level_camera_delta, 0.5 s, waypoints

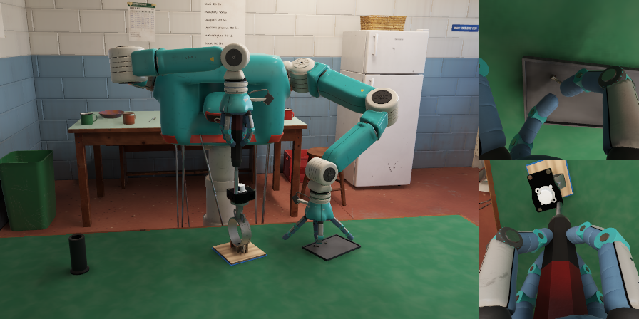R -5 252 1089, 2 100 0, -51 1 -86, 21, tips 0 -17 122, 18 0 122, 0 18 122, -16 0 123. L 235 564 1147, 1 100 0, 3 0 100, 8, tips 0 11 111, 94 0 110, 0 -11 111, -96 0 108. Base. Camera 587, 0 27 96, 100 -1 0

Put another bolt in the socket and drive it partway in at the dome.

R500504501501500500485t500518490i470506480m501470481r529507481 L503512500500499500499t500500500i502500498m500500500r501500501 B500500500
